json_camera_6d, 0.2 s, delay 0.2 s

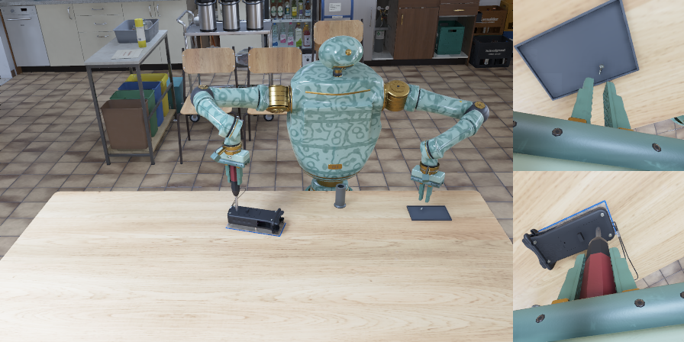R -79 32 1775, 5 86 50, -89 -19 42, 30. L 648 104 1883, 3 87 49, -78 -28 56, 15. Base. Camera 1078, -4 -87 -48
{"right": {"position": [-0.079, 0.032, 1.775], "rotation": [-0.456, 0.466, -0.758, -0.889, -0.194, 0.416], "gripper": 0.030}, "left": {"position": [0.648, 0.104, 1.883], "rotation": [-0.621, 0.399, -0.675, -0.783, -0.279, 0.556], "gripper": 0.015}, "base": [0.000, 0.000, 0.000]}

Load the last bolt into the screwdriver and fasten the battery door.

{"right": {"position": [-0.080, 0.033, 1.775], "rotation": [-0.426, 0.468, -0.774, -0.904, -0.178, 0.390], "gripper": 0.000}, "left": {"position": [0.644, 0.112, 1.881], "rotation": [-0.610, 0.402, -0.682, -0.791, -0.274, 0.547], "gripper": 0.013}, "base": [0.000, 0.000, 0.000]}
